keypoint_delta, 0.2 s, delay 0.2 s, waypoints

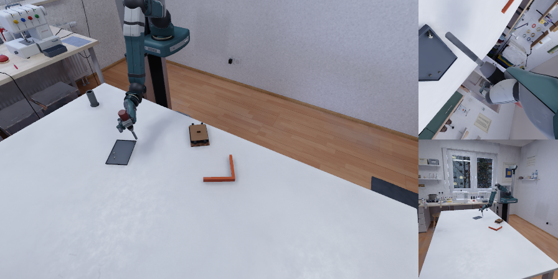R -387 634 687, -69 16 -71, 71 -1 -70, 0, tips 35 65 102, 20 40 64, 6 40 63. Base. Camera 780, 1 71 70, 100 -2 0

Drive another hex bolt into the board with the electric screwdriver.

R508509518500467496500465496t500501500i500509494m500504496 B501500500
